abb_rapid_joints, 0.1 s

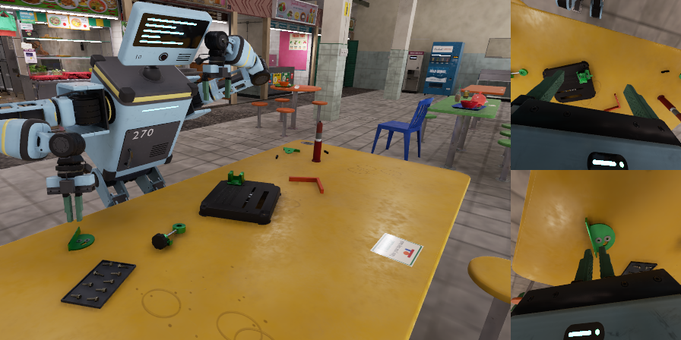R joints 120 97 -100 136 -112 80 -100, 353 -447 73, 19 -16 -97, 62 78 0, 13. L joints 146 41 -67 122 129 -110 92, 326 165 362, 0 0 -100, 0 100 0, 110. Torso joints 353. Base. Camera 1244 -763 529, -57 74 -35, 79 62 3
T_ROB_R: MoveAbsJ [119.9,97.4,-99.8,136.5,-112.1,80.0,-99.6], vmax, fine, tool0;
T_ROB_R: g_MoveTo 13.0;
T_ROB_L: MoveAbsJ [145.7,40.8,-67.5,122.1,128.7,-109.9,92.3], vmax, fine, tool0;
T_ROB_L: g_MoveTo 110.0;
Set_torso [352.6];
Set_base [0.0,0.0,0.0];

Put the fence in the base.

T_ROB_R: MoveAbsJ [118.1,97.7,-101.0,135.4,-114.5,77.9,-99.3], vmax, fine, tool0;
